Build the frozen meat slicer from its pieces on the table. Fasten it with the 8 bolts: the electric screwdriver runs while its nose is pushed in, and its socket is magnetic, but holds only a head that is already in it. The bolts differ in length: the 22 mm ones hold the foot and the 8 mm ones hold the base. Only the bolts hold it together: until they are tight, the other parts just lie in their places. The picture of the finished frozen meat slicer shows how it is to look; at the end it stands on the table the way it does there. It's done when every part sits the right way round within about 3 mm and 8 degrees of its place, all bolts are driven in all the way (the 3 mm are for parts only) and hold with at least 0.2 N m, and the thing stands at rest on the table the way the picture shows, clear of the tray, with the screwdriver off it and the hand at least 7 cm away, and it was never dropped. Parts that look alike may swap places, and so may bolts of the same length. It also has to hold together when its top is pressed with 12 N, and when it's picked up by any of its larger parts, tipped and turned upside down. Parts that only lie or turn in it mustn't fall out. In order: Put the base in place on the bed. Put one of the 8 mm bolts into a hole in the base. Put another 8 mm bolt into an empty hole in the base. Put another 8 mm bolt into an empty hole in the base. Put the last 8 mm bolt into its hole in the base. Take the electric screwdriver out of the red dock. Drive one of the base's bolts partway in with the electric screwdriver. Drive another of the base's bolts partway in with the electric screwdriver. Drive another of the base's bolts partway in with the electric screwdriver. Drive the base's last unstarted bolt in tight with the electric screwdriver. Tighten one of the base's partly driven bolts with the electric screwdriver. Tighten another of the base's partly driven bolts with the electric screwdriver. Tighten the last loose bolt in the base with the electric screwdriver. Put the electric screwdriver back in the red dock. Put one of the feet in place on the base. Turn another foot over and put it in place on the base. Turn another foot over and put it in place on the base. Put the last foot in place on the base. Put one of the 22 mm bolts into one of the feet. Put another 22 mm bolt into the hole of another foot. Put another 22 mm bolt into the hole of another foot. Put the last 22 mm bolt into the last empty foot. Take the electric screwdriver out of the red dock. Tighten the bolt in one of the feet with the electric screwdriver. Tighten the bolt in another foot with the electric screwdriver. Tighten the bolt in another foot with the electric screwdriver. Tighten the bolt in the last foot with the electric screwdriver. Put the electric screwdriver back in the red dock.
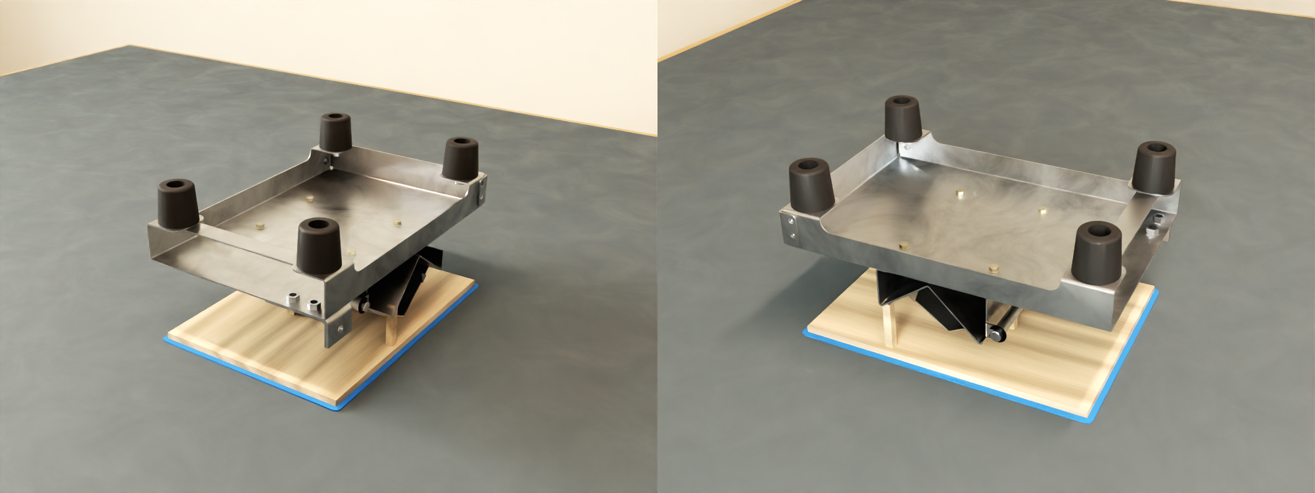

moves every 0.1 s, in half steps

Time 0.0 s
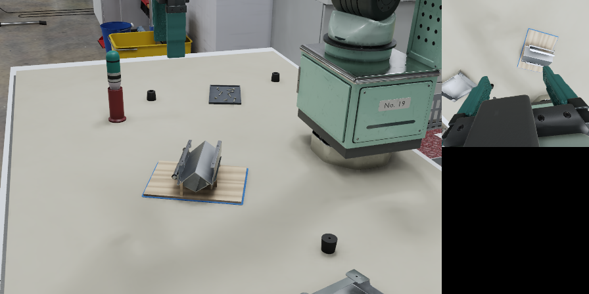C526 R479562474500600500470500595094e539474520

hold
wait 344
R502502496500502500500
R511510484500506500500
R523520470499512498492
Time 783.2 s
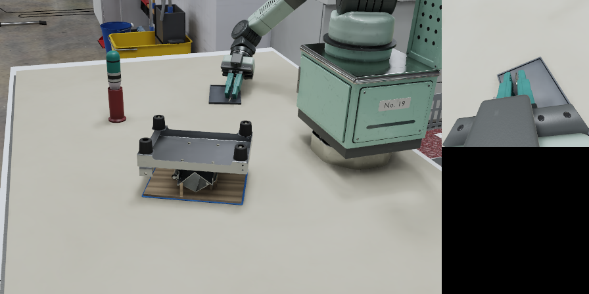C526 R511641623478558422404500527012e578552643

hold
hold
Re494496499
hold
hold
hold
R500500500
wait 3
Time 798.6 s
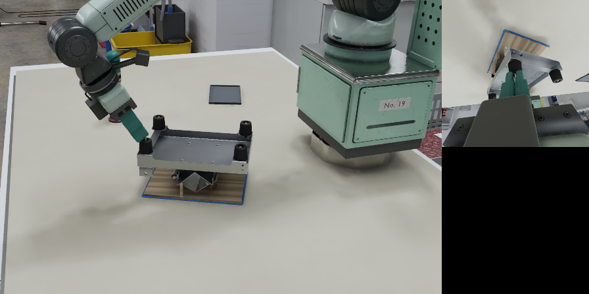C526 R463612491543587525453498588006e503525509

hold
hold
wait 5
R500502500
hold
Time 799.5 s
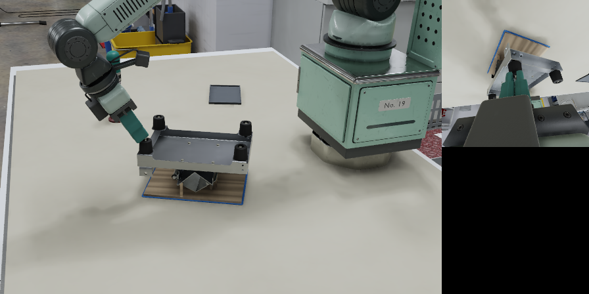C526 R463612491543587524453498588006e503525509

R500502500
R500502500
R500504500
R500504500
R500504500
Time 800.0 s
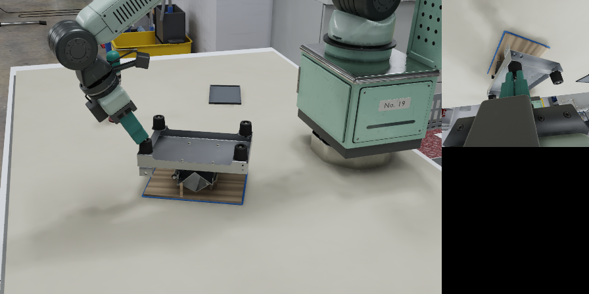C526 R463613491543587524453498588006e503525509

hold
R500504500
hold
hold
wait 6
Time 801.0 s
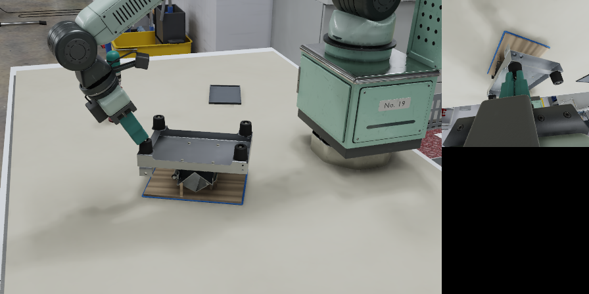C526 R462613491543587525453498588006e503526509

R500502500
R500500500
R500496500
hold
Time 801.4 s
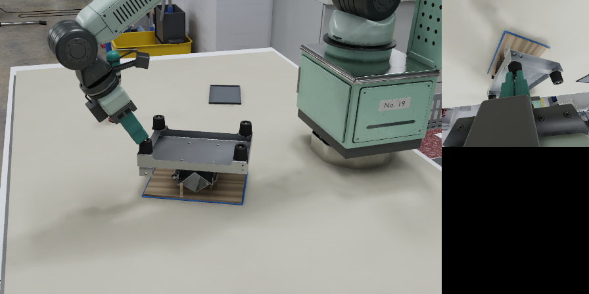C526 R462613491543587524453498588006e503525509

R500496500
hold
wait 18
R502500499
hold
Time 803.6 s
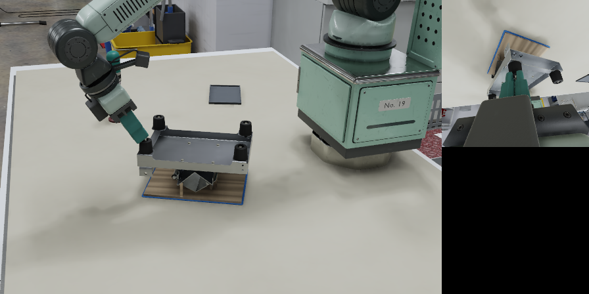C526 R463612491543587524453498588006e503525509

hold
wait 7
R500502500
hold
R500504500
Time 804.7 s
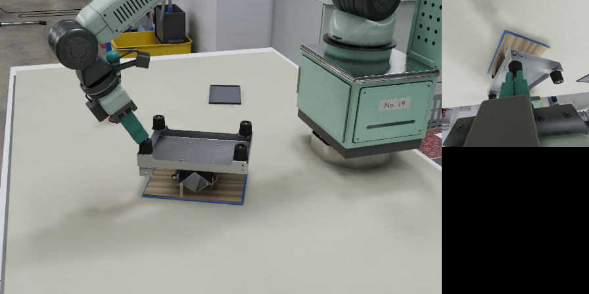C526 R463613491543587524453498588006e503525509

hold
R500502500
R500502500
R500504500
